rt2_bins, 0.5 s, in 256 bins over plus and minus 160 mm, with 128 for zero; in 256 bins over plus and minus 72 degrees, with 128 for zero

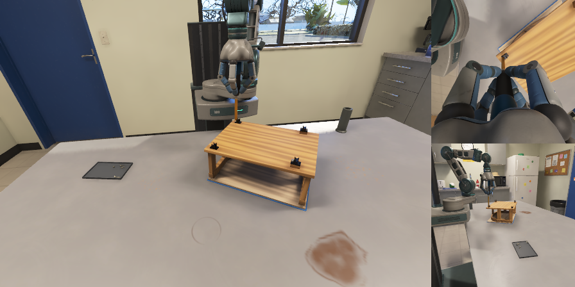R 343 36 262, 1 -1 -100, 89 -46 1, 17, tips 0 -18 155, 19 0 155, 0 18 155, -18 0 155. Base. Camera 1024 -125 448, -86 10 -51, 14 99 -4

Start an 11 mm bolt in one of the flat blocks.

0 130 129 129 128 128 128 251 128 128 128 128 128 128 128 128 128 128 128 128 128 128 128
